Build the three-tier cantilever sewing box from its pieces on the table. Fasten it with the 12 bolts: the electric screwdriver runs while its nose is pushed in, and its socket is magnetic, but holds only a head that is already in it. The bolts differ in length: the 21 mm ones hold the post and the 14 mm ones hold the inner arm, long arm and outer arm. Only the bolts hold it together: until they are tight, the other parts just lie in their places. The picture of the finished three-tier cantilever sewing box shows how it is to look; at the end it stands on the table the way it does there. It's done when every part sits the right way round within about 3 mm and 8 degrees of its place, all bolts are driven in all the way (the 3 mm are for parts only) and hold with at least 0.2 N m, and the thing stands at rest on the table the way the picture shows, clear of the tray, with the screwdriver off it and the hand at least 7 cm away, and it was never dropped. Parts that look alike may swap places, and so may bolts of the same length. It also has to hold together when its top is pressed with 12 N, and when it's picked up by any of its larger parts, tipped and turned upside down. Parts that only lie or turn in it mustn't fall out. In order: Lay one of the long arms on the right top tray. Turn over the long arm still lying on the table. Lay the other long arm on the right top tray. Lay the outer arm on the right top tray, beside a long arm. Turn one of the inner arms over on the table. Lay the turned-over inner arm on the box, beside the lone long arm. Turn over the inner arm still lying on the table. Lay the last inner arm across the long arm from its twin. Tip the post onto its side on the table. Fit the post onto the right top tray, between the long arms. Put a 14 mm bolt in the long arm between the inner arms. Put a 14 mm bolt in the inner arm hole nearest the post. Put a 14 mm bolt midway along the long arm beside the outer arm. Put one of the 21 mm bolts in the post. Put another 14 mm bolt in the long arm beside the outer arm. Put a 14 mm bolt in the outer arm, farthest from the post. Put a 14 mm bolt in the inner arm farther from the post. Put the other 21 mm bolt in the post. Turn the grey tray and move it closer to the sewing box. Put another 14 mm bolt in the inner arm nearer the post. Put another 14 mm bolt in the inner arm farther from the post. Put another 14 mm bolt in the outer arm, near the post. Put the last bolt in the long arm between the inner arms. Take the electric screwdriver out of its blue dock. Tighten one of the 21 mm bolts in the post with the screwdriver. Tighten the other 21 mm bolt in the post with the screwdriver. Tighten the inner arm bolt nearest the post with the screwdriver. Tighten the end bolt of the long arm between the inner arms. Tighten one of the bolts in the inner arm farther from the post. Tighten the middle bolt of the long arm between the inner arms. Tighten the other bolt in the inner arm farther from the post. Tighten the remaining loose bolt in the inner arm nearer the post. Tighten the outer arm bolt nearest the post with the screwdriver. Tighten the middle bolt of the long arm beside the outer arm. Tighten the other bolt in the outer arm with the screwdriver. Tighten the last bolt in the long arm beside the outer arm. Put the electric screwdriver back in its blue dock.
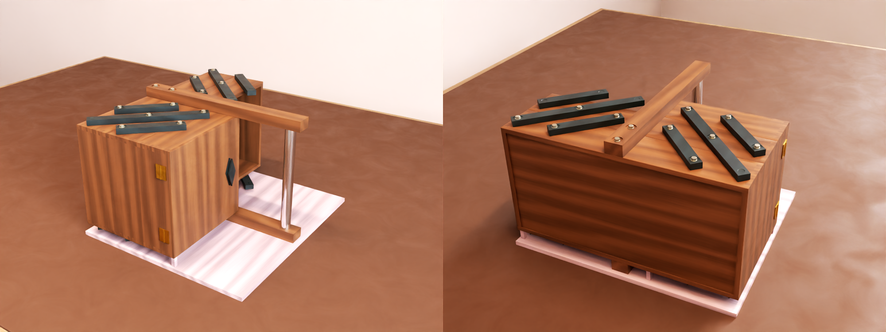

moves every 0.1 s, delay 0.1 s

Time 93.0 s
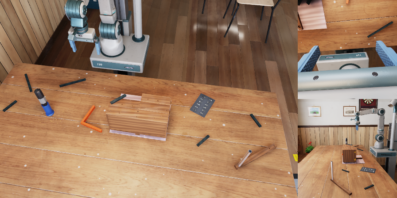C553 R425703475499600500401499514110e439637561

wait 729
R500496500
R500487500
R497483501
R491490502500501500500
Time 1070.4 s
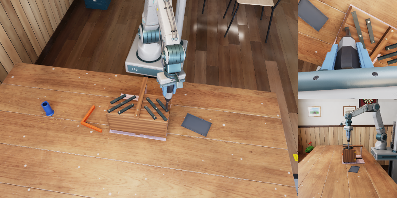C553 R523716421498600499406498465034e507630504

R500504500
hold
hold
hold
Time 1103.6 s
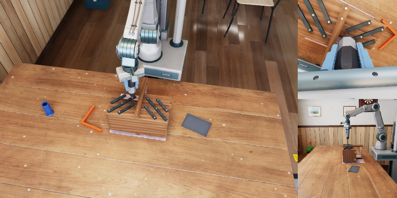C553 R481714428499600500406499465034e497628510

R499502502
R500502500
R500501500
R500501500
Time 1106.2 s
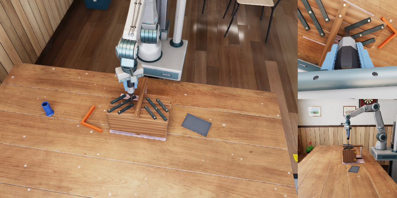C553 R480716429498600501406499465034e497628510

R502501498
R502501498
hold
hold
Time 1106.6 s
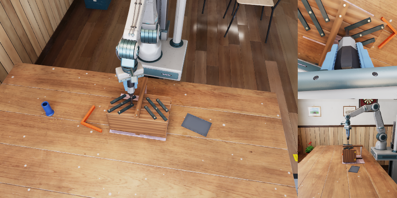C553 R480715429498600501406499465034e497628510

hold
hold
hold
hold
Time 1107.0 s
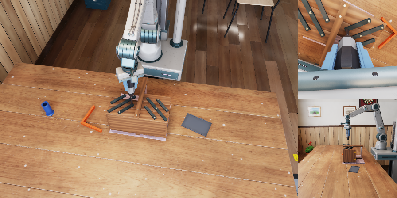C553 R480715429498600501406499465034e497628510

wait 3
R502502498
R502503498
hold
R501502500500500499490
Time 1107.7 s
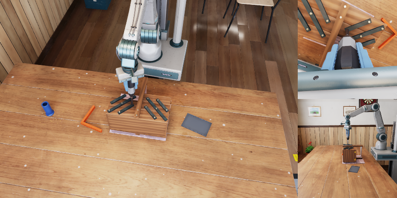C553 R480716428499600500406499465034e497628510

R500501500500500499490
R501502499499500499490
R501502500499500499490
hold
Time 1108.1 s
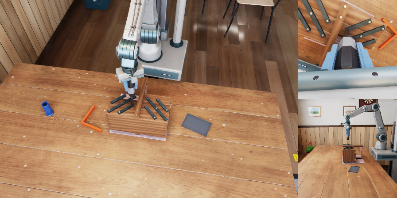C553 R480716428499600500406499465034e497628509

hold
hold
hold
hold
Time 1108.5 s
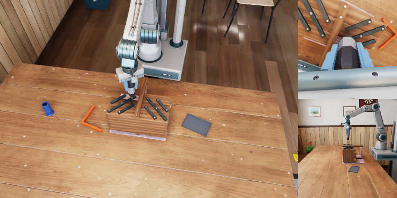C553 R480716428499600500406499465034e497628510

hold
hold
hold
R501502499
hold
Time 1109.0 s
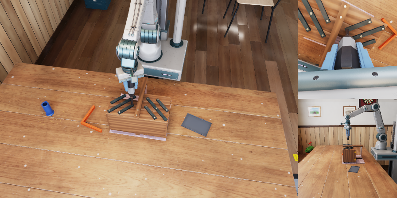C553 R480716428499600500406499465034e497628510

R501503499
R501504499
R501504499
R501504499
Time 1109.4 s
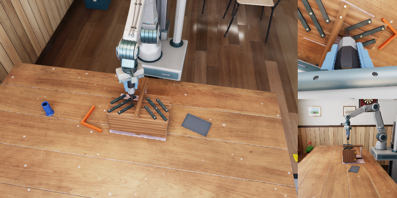C553 R480716428499600500406499465034e497628509

hold
hold
hold
hold
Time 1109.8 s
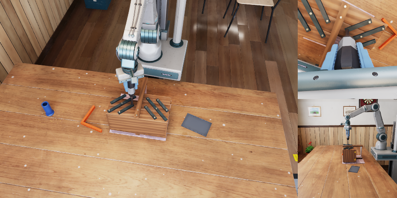C553 R480716428499600501406499465034e497628509

hold
hold
R501504499
hold
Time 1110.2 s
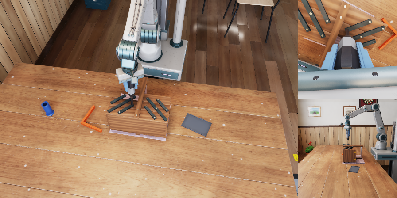C553 R480716428499600501406499465034e497628509

hold
hold
hold
hold
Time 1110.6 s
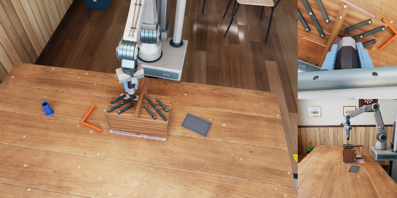C553 R480717428499600501406499465034e497628509

hold
hold
hold
hold
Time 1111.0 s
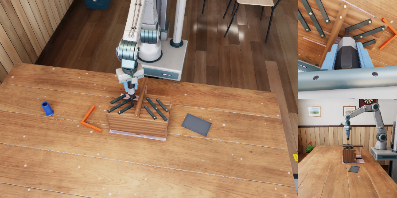C553 R480717428499600501406499465034e497628509

hold
hold
R501504500
hold
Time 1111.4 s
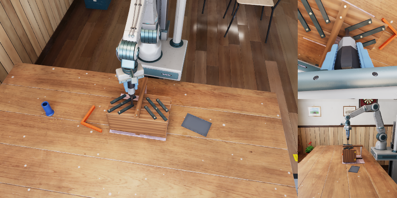C553 R480717428499600501406499465034e497628509

hold
R501503499
hold
hold
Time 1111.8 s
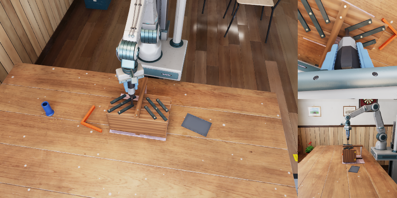C553 R480717428499600500406499465034e497628509

hold
hold
hold
R501504499
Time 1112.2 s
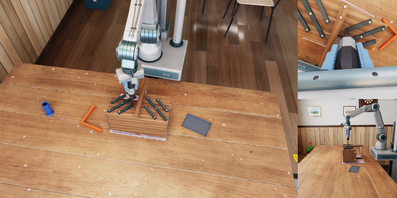C553 R480717428499600500406499465034e497628509

hold
hold
hold
hold
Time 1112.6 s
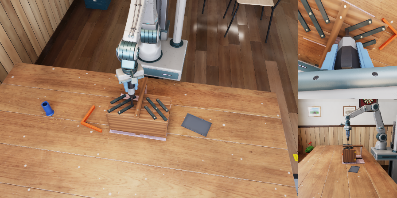C553 R480717428499600501406499465034e497628509

hold
hold
R501504499
hold
